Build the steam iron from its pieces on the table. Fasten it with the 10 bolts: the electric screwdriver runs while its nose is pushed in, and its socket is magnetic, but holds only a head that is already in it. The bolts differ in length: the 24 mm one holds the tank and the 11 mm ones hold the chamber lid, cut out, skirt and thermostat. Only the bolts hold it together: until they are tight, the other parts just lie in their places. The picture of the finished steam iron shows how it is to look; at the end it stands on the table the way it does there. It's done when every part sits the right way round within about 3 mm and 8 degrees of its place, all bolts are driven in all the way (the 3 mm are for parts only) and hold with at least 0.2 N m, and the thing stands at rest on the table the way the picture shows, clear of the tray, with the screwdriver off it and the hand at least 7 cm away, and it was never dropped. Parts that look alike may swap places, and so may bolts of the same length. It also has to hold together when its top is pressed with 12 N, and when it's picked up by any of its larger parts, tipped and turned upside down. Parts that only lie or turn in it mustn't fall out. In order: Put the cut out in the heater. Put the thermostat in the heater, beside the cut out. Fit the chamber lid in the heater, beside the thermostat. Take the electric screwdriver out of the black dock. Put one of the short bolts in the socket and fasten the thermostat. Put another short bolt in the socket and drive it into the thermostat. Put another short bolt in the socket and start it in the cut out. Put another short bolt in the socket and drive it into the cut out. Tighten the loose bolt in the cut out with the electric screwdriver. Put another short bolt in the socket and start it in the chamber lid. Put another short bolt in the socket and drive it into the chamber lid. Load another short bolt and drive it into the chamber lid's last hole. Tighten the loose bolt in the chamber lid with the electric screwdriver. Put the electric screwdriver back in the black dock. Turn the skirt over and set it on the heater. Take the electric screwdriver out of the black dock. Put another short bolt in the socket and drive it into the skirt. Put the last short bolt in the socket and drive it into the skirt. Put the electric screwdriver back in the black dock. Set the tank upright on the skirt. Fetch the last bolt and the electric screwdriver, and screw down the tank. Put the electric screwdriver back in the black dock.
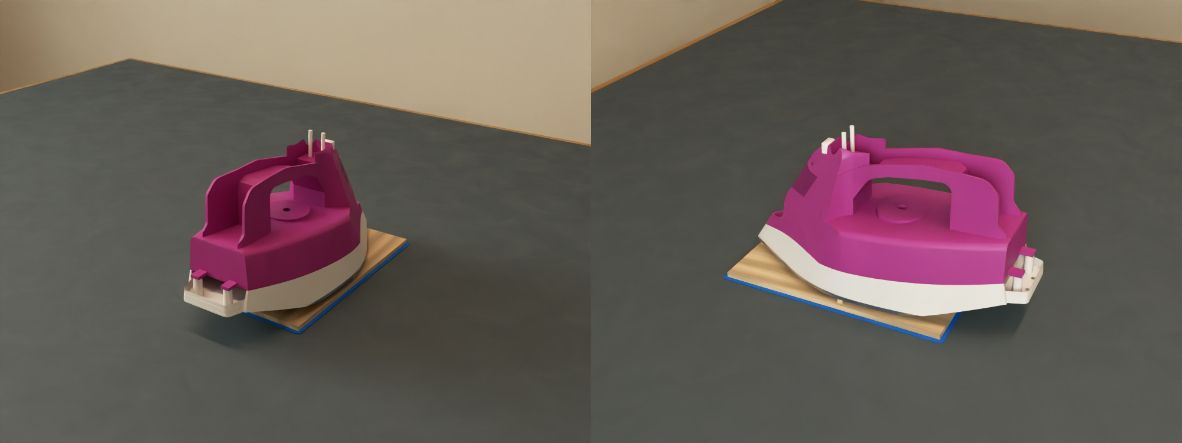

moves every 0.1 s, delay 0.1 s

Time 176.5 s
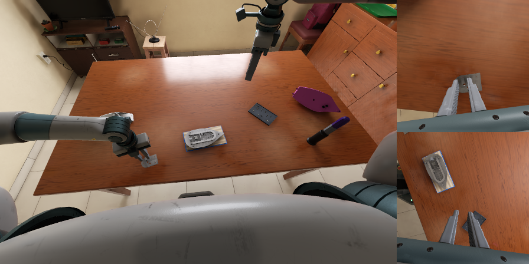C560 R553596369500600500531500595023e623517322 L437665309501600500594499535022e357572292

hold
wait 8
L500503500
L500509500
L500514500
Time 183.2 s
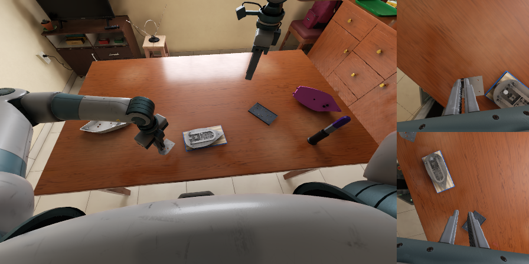C560 R553595369500600500531500595023e623515322 L460652317500600500546500589007e376576311

L535495511500451500500e534515517
L534495511500451500500
R500499499 L533496511500451499500
L533497510501452500500
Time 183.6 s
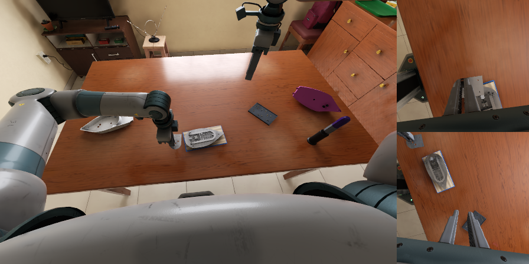C560 R553595369500600500531500595023e623515322 L473650321500600500491500600007e388581317

L533497510501452500500
L534497511501452500500
L535497512501451500500
L537498513501451499500
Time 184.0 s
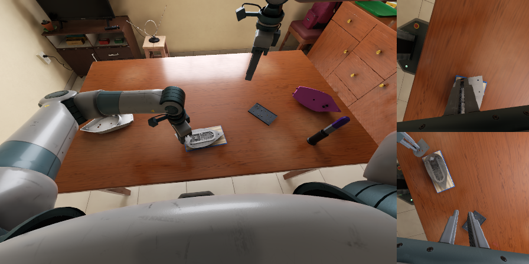C560 R553596369500600500531500595023e623515322 L484650325500600500439500580007e400588320

L541499514501451500500e541506513
L545500515501452500500e544498516
L550503517501453500500
L555507517500456500500
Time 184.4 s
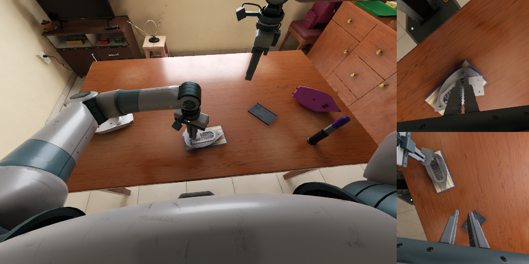C560 R553595369500600500531500595023e623515322 L497649330500600500406500534007e414591324

L551513516501462499500
L542517513501470499500
L526520509501480499500
L513519505501489499500
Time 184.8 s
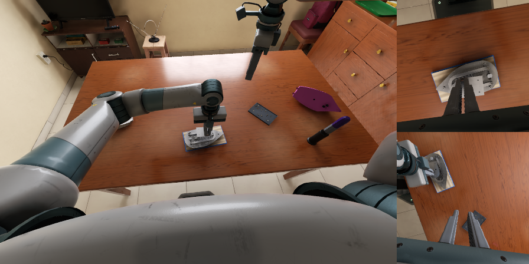C560 R553595369500600500531500595023e622515322 L514653335500600499401499489007e431594326

L503517501
L500515499
L499512499
L499509499
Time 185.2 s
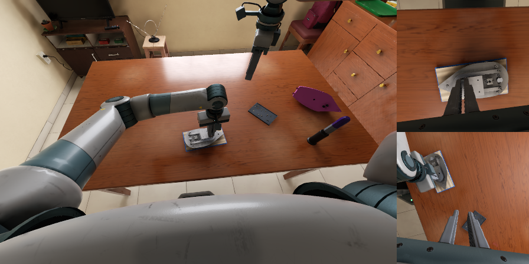C560 R553595369500600500531500595023e622515322 L518659337500600499402500479007e434598324

hold
hold
hold
hold
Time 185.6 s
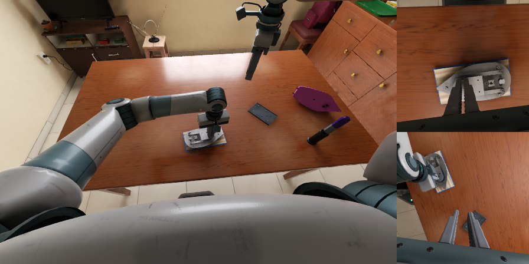C560 R553595369500600500531500595023e622515322 L518662337500600500402500479007e434599324

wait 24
L499501499
L498504499501500500500
L498507499
L498507499
L499505499
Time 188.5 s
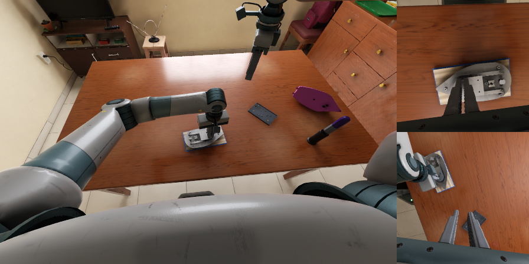C560 R553595369500600500531500595023e622515322 L518663337500600500402500479007e433600323

hold
hold
hold
hold
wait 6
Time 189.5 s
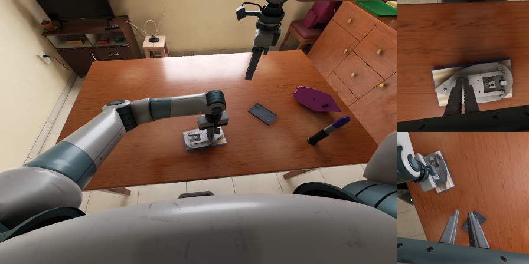C560 R553595369500600500531500595023e622515322 L518665337500600500402500479007e433600323

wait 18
L499499499500500500515
L499499499500500500506
hold
hold
hold
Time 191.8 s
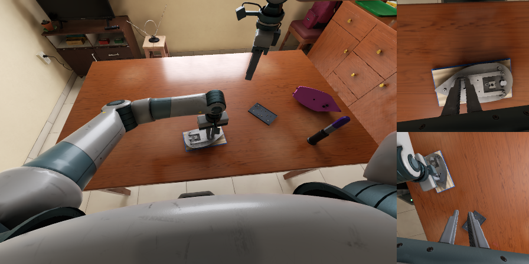C560 R553595369500600500531500595023e622515322 L517665337500600500402500479013e433600323

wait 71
L499498499
L499491499
L498481499
L492469501500499500500
L483461503500498500500
L468459507500497500500
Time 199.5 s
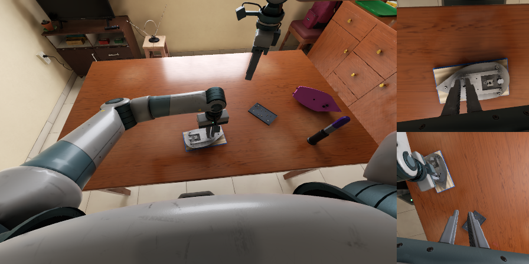C560 R553595369500600500531500595023e622515322 L517660337500600500402500479013e433598324

L456461511500495500500e459464510
L447464513500494500500
L444467513500493500500
L442470513499492500500
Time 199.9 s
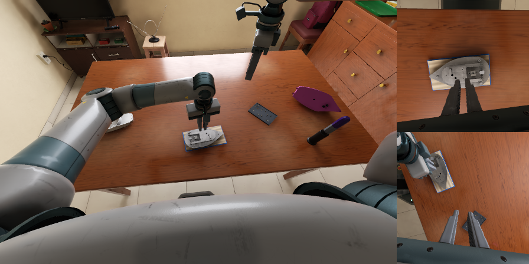C560 R553595369500600500531500595023e622515322 L505647340500600501403501474013e421588327

L441471514499491501500e450477492
L440472514499489501500
L440473513500488501500
L440475513500487500500
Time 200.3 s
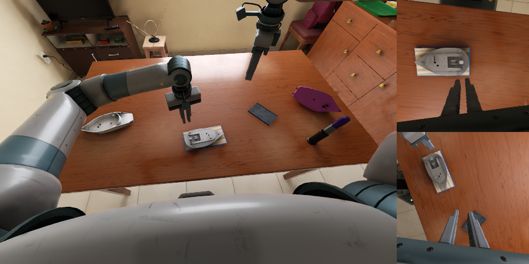C560 R553595369500600500531500595023e623515322 L485637345500600500407500464013e404581325

L440476513500487500500e451470483
L439477514500487500500
L439476514500488500500
L439477514499489500500e459478478
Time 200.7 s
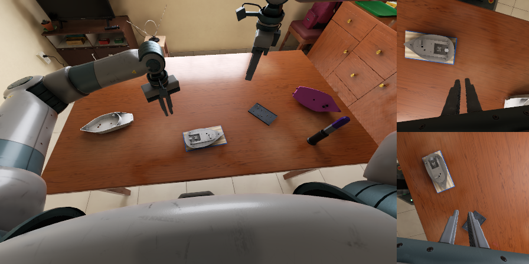C560 R553596369500600500531500595023e623515322 L466629350500600501413501451013e387572319

L439477514500490500500
L439477514500490501500
L439477514500491501500
L440478514500493501500
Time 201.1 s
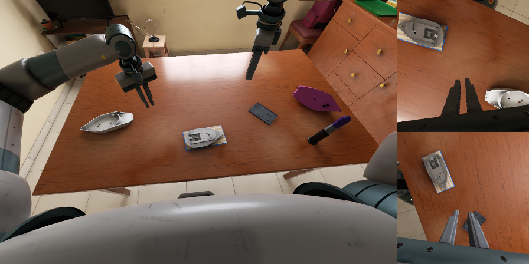C560 R553594369500600500531500595023e623515321 L445621356501600500420501440013e373564311

L442480514500494500500
L450482512500496500500
L460486510500497500500
L475491505
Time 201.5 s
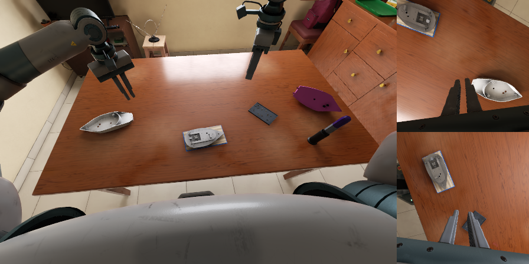C560 R553594369500600500531500595023e623515322 L426614361501600500425501434013e364560303

L487495502500499501500
hold
hold
hold
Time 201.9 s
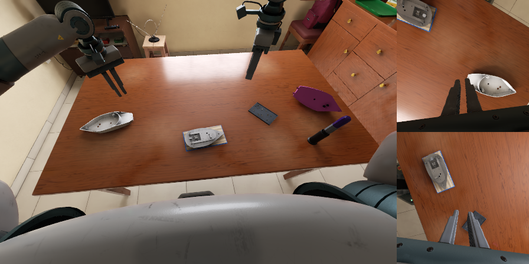C560 R553594369500600500531500595023e623515322 L419612362500600500425500433013e362558301

hold
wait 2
B500499500
B500494500
B500487500
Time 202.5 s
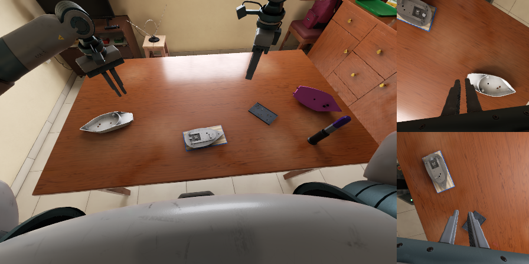C560 R553594369500600500531500595023e623515322 L419612362500600500426500433013e362558301

B500477500
B500468500
B500460500
B500453500
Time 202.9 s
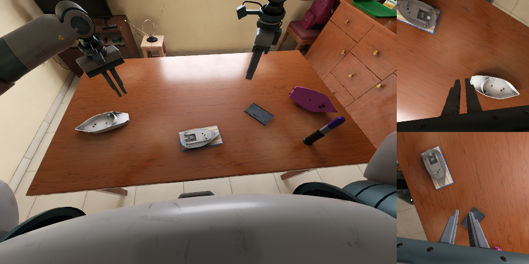C560 R554594369501600500531500595023e625515322 L420612363500600500426500433013e363558301

B500446501
B500440501
B500435501
B500431500
